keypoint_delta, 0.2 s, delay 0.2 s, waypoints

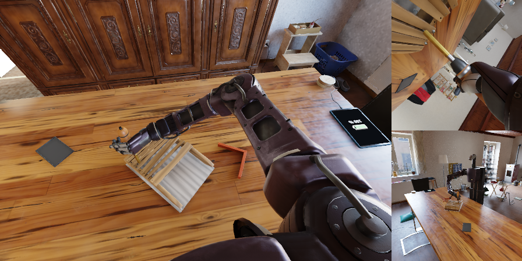R -266 499 328, -95 10 28, -26 18 -95, 0, tips 16 60 94, 18 64 105, 4 34 101, -10 50 101, -22 74 92. Base. Head -24 53. Camera 688, 0 80 60, 100 0 0

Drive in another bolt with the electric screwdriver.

R500487500500502500500502500t503520482i500490499m500495497r500500500l501500500 B500500500
